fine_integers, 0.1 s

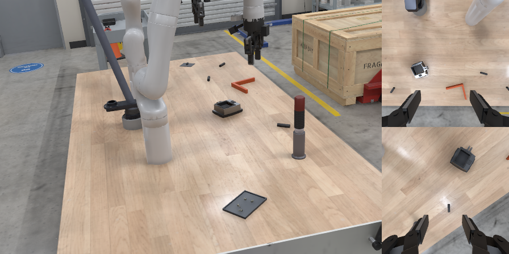R 467 -192 281, -1 0 -100, 64 77 -1, 62. L 339 162 361, 0 0 -100, 0 100 0, 85. Camera -45 -1741 753, 14 90 -41, 98 -20 -9
46669,-19206,28083,-10745,-29465,111,6230,33901,16163,36066,6,-31401,38,8540

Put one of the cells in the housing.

48386,-20228,24208,-15143,-27548,48,6231,33905,16167,36056,6,-31399,49,8540
